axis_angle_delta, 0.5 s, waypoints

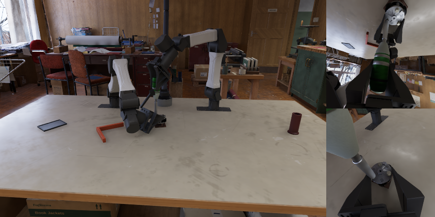R 323 -2 52, -57 62 -54, 73 68 0, 56. L 314 -19 192, 48 -54 -69, 74 67 -1, 36. Camera 1361 104 476, -94 -8 -35, -8 100 0

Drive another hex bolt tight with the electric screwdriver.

right position: 0.0 0.0 0.0; rotation: -0.33 0.77 -0.54 0.1; gripper: 4.6
left position: 0.1 -0.1 0.0; rotation: 0.66 0.75 0.05 0.7; gripper: 2.6
